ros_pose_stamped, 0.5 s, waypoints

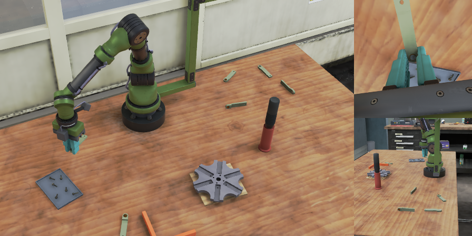R 113 -316 74, 0 0 -100, 78 62 0, 17. Camera 1294 -541 1290, -65 35 -68, 45 89 3
pose: {position: {x: 0.1135, y: -0.3163, z: 0.0744}, orientation: {x: 0.435, y: 0.900, z: -0.002, w: 0.000}}
gripper: {position: 0.0173}

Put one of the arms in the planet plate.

pose: {position: {x: 0.2493, y: -0.1798, z: 0.0845}, orientation: {x: 0.580, y: 0.815, z: 0.002, w: 0.001}}
gripper: {position: 0.0001}
